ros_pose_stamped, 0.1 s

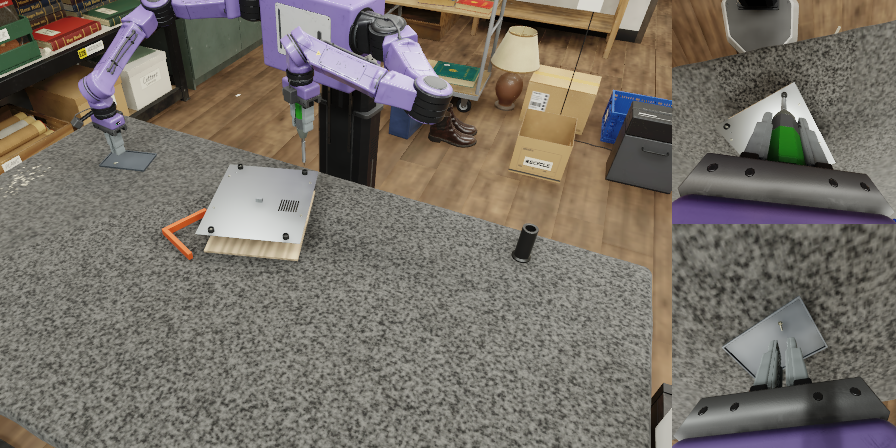R 551 -411 47, -3 0 -100, 8 -100 0, 12. L 325 155 231, -2 0 -100, 18 98 0, 33. Base. Camera 1252 941 919, -62 -45 -65, -60 80 1
right_pose: {position: {x: 0.5505, y: -0.4112, z: 0.0465}, orientation: {x: 0.999, y: 0.040, z: -0.016, w: 0.002}}
right_gripper: {position: 0.0117}
left_pose: {position: {x: 0.3253, y: 0.1546, z: 0.2314}, orientation: {x: -0.089, y: -0.996, z: 0.001, w: 0.010}}
left_gripper: {position: 0.0333}
base: {forward: 0.0000, left: 0.0000, turn_left: 0.000}

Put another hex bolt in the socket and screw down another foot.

right_pose: {position: {x: 0.5504, y: -0.4113, z: 0.0465}, orientation: {x: 0.999, y: 0.040, z: -0.016, w: 0.001}}
left_pose: {position: {x: 0.3240, y: 0.1547, z: 0.2253}, orientation: {x: -0.089, y: -0.996, z: 0.000, w: 0.009}}
left_gripper: {position: 0.0232}
base: {forward: -0.0001, left: 0.0000, turn_left: 0.000}
